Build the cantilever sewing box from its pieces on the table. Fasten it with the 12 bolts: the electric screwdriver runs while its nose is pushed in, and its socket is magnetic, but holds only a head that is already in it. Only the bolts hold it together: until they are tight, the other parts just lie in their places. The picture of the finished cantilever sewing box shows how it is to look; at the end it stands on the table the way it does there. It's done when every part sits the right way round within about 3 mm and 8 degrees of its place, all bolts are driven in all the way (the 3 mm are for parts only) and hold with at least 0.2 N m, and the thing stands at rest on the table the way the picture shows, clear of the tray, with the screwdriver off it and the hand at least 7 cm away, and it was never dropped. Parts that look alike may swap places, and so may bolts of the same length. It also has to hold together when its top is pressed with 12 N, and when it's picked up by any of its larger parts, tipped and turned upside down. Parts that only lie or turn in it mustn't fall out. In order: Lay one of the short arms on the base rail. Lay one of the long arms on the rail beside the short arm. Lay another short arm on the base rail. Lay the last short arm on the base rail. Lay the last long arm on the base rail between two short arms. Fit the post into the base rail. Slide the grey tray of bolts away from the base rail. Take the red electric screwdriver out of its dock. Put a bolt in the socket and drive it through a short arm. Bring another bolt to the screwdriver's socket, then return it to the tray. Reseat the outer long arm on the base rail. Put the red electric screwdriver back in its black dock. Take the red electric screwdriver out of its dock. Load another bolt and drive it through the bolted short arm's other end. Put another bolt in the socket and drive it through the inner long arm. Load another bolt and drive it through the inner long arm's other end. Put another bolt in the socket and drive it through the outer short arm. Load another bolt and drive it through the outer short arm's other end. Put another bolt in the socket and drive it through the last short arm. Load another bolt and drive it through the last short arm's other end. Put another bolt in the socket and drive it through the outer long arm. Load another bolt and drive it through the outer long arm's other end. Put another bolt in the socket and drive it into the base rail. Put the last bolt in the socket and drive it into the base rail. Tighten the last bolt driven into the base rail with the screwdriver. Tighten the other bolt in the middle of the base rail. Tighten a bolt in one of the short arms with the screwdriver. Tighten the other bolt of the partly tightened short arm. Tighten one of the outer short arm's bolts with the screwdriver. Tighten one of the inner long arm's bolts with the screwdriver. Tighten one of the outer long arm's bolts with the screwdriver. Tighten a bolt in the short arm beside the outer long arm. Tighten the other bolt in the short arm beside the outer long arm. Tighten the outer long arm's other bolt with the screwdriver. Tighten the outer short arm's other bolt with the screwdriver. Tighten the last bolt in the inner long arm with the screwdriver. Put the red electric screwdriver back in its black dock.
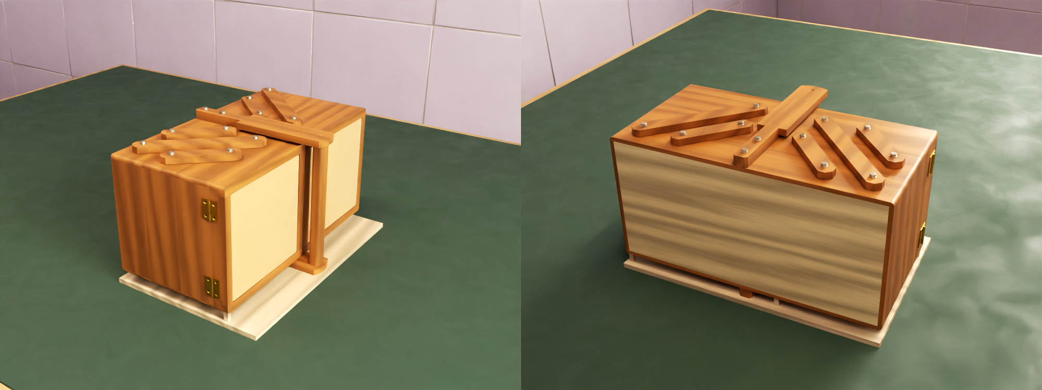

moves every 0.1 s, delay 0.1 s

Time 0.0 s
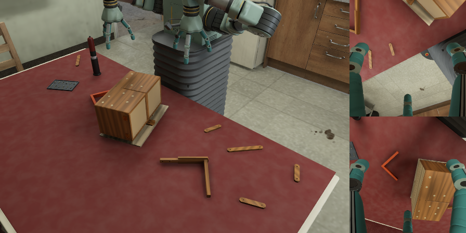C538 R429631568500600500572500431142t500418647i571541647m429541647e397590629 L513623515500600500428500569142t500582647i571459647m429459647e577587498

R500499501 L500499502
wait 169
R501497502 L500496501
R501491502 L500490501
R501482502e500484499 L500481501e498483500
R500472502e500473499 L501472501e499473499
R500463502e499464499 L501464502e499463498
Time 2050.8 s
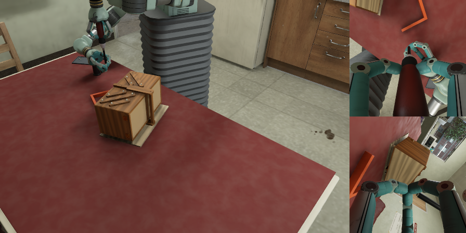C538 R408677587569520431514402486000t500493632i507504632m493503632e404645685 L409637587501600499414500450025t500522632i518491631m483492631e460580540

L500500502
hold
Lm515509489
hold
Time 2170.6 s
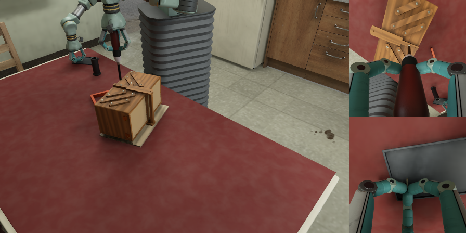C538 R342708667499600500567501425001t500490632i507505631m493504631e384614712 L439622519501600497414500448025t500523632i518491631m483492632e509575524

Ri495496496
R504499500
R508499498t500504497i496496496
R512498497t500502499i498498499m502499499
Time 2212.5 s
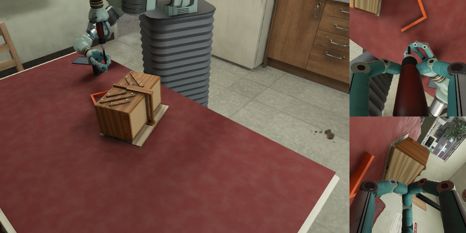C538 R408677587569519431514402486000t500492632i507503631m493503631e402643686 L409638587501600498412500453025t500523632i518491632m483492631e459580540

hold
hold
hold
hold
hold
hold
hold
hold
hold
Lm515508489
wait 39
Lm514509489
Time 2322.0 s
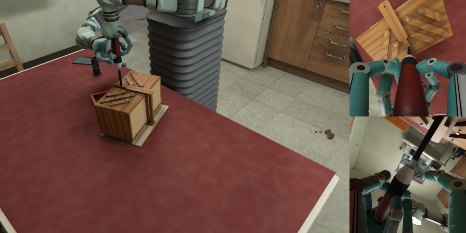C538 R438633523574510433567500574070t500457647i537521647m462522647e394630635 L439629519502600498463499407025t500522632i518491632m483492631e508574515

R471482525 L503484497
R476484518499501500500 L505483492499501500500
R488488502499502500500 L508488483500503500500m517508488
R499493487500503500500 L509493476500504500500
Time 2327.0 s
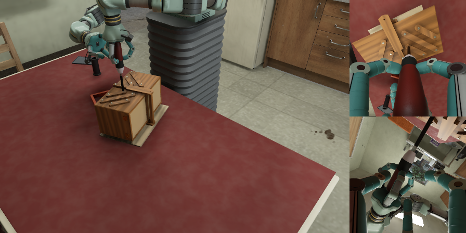C538 R431627523571510430570501571070t500457647i537521647m462522647e392627635 L442629508502600498459499409025t500522632i518491632m483491631e512574513

L503499500500561500500
hold
Rm502495500 L501499502500505500500
Rm501499500 L500500502500472500500
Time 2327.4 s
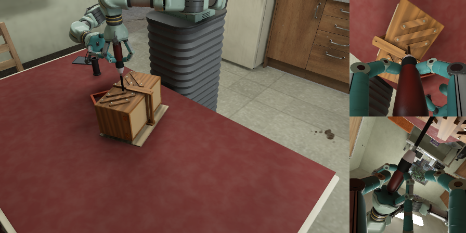C538 R431627523571510430570501571070t500457647i537521647m462522647e392627635 L443629508501600498416499446025t500522632i518491632m483491631e514572513

L499500502500450500500
L499500502500447500500
L499500503500460500500
Rm496506502 L499500503500476500500
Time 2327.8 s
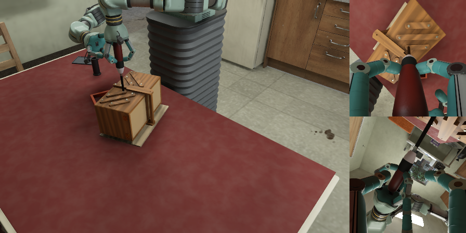C538 R430627524570510430571500571066t500457647i537521647m466517645e392627636 L443629508501600498440499420025t500522632i518491632m483491631e513573513

hold
Rm499501500 Lm516510488
hold
hold
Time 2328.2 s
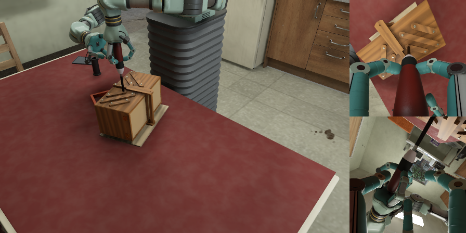C538 R431627523571510430570500571070t500457647i537521647m463522647e392627635 L442630508502600499458499409025t500522632i518491632m483491632e512574513

hold
hold
hold
hold
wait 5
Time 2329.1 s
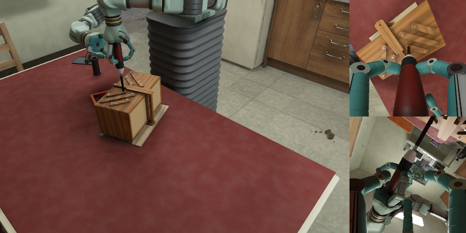C538 R431627523571510430570501571070t500457647i537521647m463522646e392627635 L442630508502600498458499409025t500522632i518491632m483491632e512574513

hold
hold
hold
hold
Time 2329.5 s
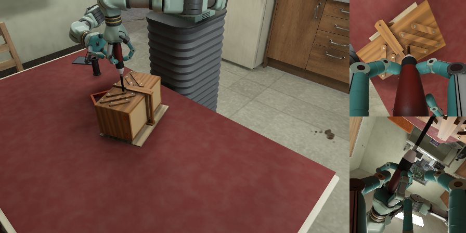C538 R431627523571510430570501571070t500457647i537521647m463522646e392627635 L442630508502600498458499409025t500522632i518491632m483491632e512574513

hold
hold
hold
hold
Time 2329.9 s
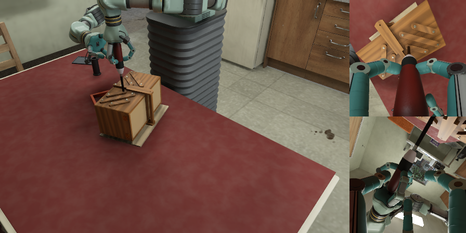C538 R431627523571510430570500571070t500457647i537521647m463522646e392627635 L442630508502600498458499409025t500522632i518491632m483491632e512574513

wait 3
R503500499
R508503495
R514507489 L501500501
R522510483 L501502501
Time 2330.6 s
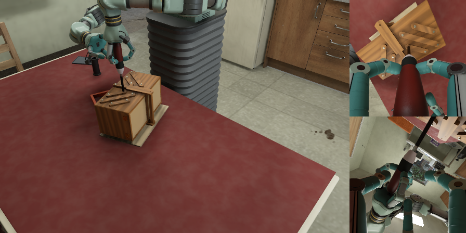C538 R432628523571510430570501571070t500457647i537521647m463522646e393627635 L442630508502600498458499409025t500522632i518491632m483491632e512574513

R528512478 L502503501
R531513475 L502504501
R530512475t500503499i497498499m503498499
R525510479t500512497i485491496m515491496
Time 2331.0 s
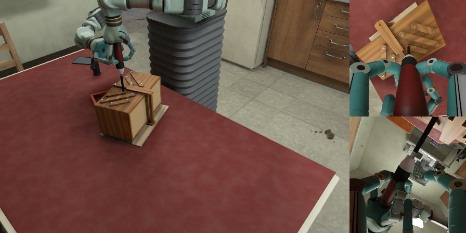C538 R439632516571510430570501571070t500457647i537521647m463522646e397629629 L443630508502600498458499409025t500522632i518491632m483491632e512575513

R517507485t500523493i473484490m527484490
Rt500528490i467481484m533481485
Rt500494503i510506504m491505504 L500502501
Rt500490504i521511508m480509507
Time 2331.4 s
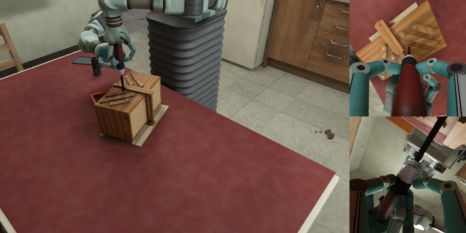C538 R443634511570510429571501570026t500469643i512510639m487511639e401631623 L443630508502600498458499409025t500522632i518490632m483491631e513575513

R507500501501499500500t500501501i506500505m494499504
Rt500516495i483489493m515489494
Rt500527490i467481483m530481485 L500503502
R501499502500500500500t500528489i472484482m527482483 L501498500
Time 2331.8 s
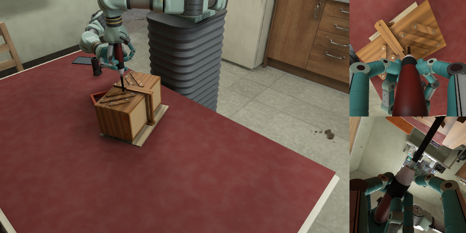C538 R444635511570510430571501571033t500465646i516509642m483511643e401631623 L443630508502600499458499409025t500522631i518490632m483491631e513575513

Rt500529488i482488488m519486487
Rt500530488i485487490m510488493 L501498500
Ri486487490m508487494
Ri487486490
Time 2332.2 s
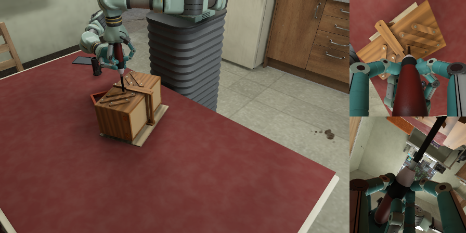C538 R444634510570510429571501571022t500466646i508508640m494509639e401631623 L443630508502600499458499409025t500522632i518490632m483491632e513575513

R502499503t500524491i492487493m503488496
Rt500518495i499491498m495491501
Rt500513497i505494501m489495504
Rt500510498i510497503m485498505
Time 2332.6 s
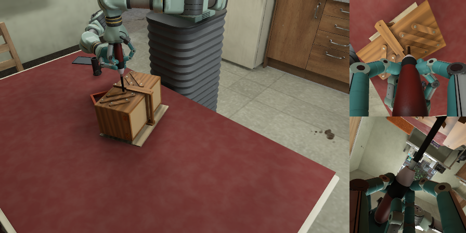C538 R444634511570510430571501571022t500465646i509507641m493508641e401631623 L443630508502600499458499409025t500522632i518490632m483491632e513575513

Rt500507498i511500503m486501504 L500502501
R502499502501499499500t500506499i508503503m491502503 L499505501
Rt500505499i506504503m495502502 L499506501
Rt500504499m497502501
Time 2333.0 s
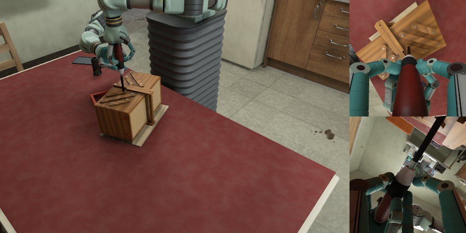C538 R444635511570510430571500571035t500464647i518510645m483511644e401631623 L443630508502600499458499409025t500522632i518490632m483491631e513575513

Ri503502501m496502501
Rt500505499i507504501m490504502
Rt500502499i500500501m497500501
Rt500511497i489494496m508494497
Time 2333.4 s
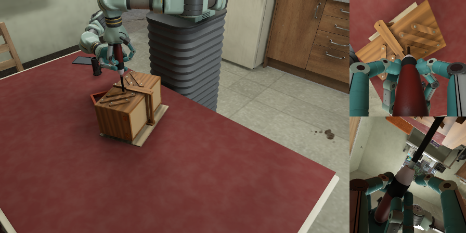C538 R444635511571510430570500571042t500463647i523513646m480514645e401631623 L443631508502600498458499409025t500522632i518490631m483491631e512575513

Rt500521493i476486488m520486490
Rt500530487i469482478m529481480
Rt500530487i477486483m524485483 L500504501i480512484
Rt500532486i480486485m516486488
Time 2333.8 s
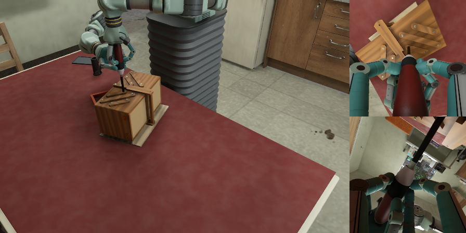C538 R444635511571510430570500571021t500465646i509507641m495508640e401631623 L443631508502600498458499409025t500522631i518490631m483491631e512575513

Rt500531487i481485486m510486491
Rt500530488m509485492
Rt500530487i482485486m508485492 Lm518508489
Ri483484486m507484492
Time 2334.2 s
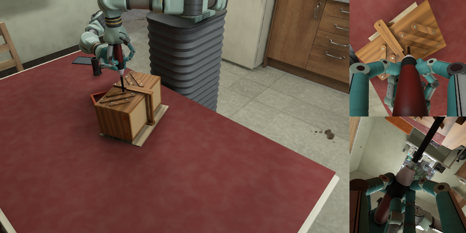C538 R444635511571510430570500571020t500465646i509507642m497508640e401631623 L442631508502600498458499409025t500522631i518489631m482492631e512575513

Rt500531487 Li481513484
R502497503m507483492 L500505501
R502498502i483483486m506483492
hold
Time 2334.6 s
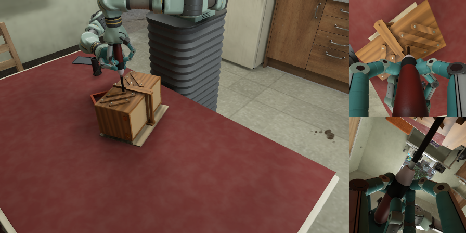C538 R444635511571510430570500571020t500465646i509507642m497508640e401631623 L442631508502600498458499409025t500522631i518489631m483491631e512575513

Ri484483486m505483492
hold
Rt500531486m504482492
R502498502i485483486
Rm503482493
Lt500486490
Rt500532486i486483486m502482493 Li481514483
hold
Ri486482487m501481494
Ri487482487m500481494 Lm517508489
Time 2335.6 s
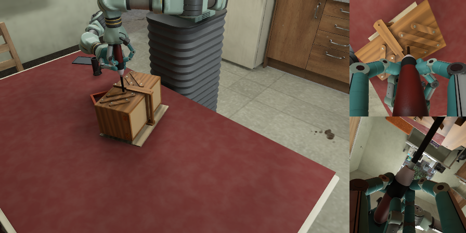C538 R444635511571510430570500571020t500465646i509506642m496507640e401631623 L442631508502600498458499409025t500522631i518490631m483491631e512575513

Li481514484
Rm499481495
Rt500522492i490491492m500488496 L501503501
Rt500505499i498497499m500497500 L501501501
R502497502t500499500i501500500m499500500 L501499501
R502496502t500498500i502501500m498501500 L501498501
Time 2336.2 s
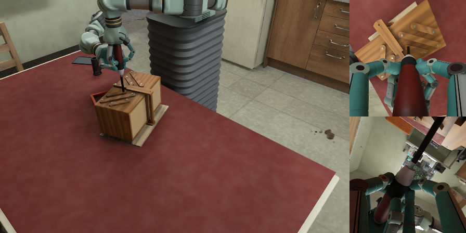C538 R444635511571510430570500571021t500464646i509506642m495507641e401631623 L442631508502600498458499409025t500522631i518490631m483491631e512575513

Rt500501500i501500500m499501500 L501498501
Rt500500499i501501500m498501500
R502498501t500493500i512507502m486507503 Li480514483
Rt500485499i523513503m473512505
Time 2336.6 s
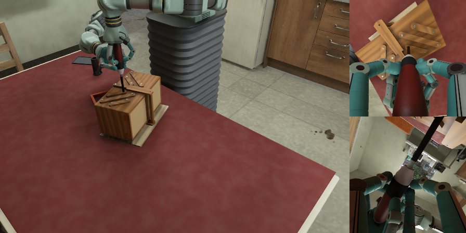C538 R444635511571510430570500571025t500461647i510507642m494508640e401631623 L442630508502600499458499409025t500522631i518490631m483491631e512575513

Rt500486500i523512503m474512505
Rt500495500i516509502m481508503 L501500501
Rt500504500i509504501m489504501 Li481513484
Rt500507500i504502501m491502501 Li480514483
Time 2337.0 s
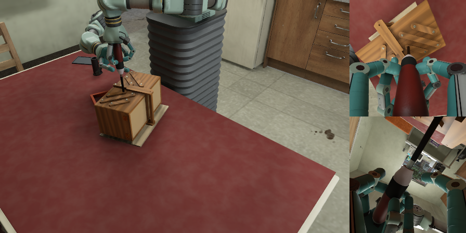C538 R445635511571510430570500571069t500447646i533519646m470520646e401631623 L442630508502600499458499409025t500522631i518490631m483491631e512575513

Rt500508501
Rt500505500m498500500
Rt500503500m501500500
hold
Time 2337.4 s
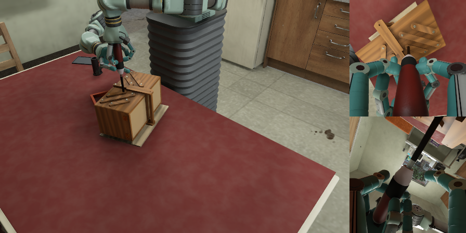C538 R445635511571510430570500571071t500456647i537521647m462522647e401631623 L442630508502600499458499409025t500522631i518490631m483491631e512575513

hold
hold
hold
hold
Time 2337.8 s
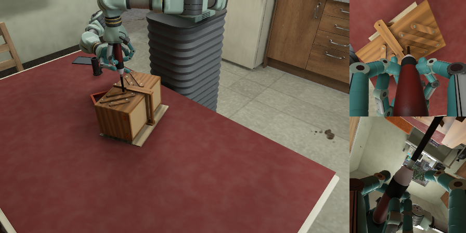C538 R445635511571510430570500571070t500457646i537521647m463522646e401631623 L442630508502600499458499409025t500522631i518490631m483491631e512575513

hold
Lm516507489
hold
hold
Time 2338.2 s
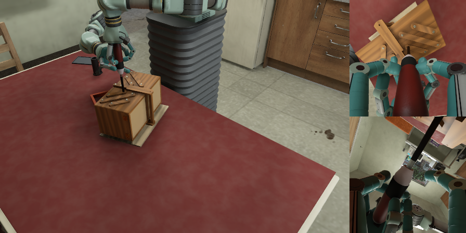C538 R445635511571510430570500571070t500457646i537521647m463522646e401631623 L442630508502600499458499409025t500522631i518490631m483491631e512575513

hold
hold
hold
hold
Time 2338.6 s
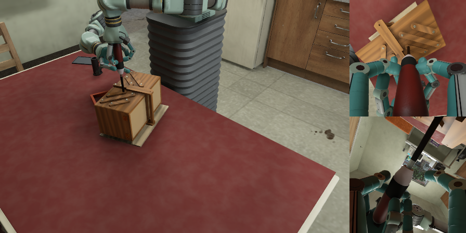C538 R445635511571510430570500571070t500457646i537521647m463522646e401631623 L442630508502600499458499409025t500522631i518490631m483491631e512575513

hold
hold
hold
hold
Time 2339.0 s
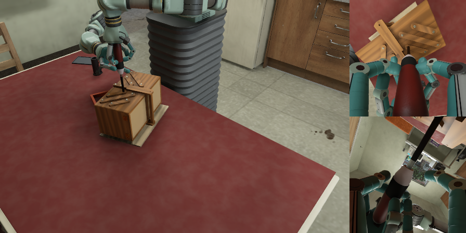C538 R445635511571510430570500571070t500457646i537521647m463522646e401631623 L442630508502600499458499409025t500522631i518490631m483491631e512575513

hold
hold
hold
hold
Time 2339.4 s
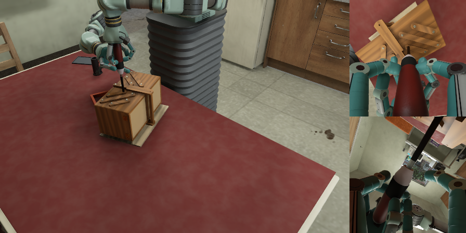C538 R445635511571510430570500571070t500457646i537521647m463522646e401631623 L442630508502600499458499409025t500522631i518490631m483491631e512575513

hold
hold
R500498502 L501500501
R496495507 L501497501
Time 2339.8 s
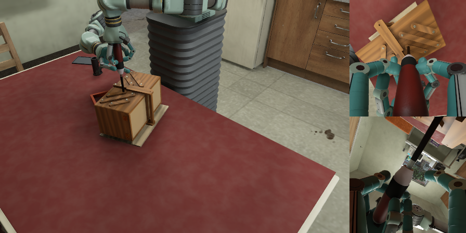C538 R445635511571510430570500571070t500457646i537521647m463522646e401631623 L442630508502600499458499409025t500522631i518490631m483491631e512575513

R489491513 L501494501
R479486521 L501490501
R470481528 L500485501
R464480529500501500500 L495481500499501501500
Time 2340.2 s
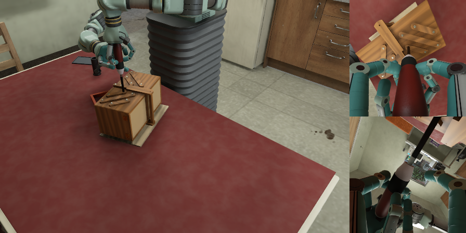C538 R442633513571510430570500571070t500457646i537521647m463522646e399630625 L442630508502600499458500409025t500522632i518490632m483491632e512575513

R461480526500503500500 L489481498499503501500
R459486516500506501500 L476488495500506500500
R458492505499510501500 L464493491500509500500
R461496497499510501500 L460497490500510500500
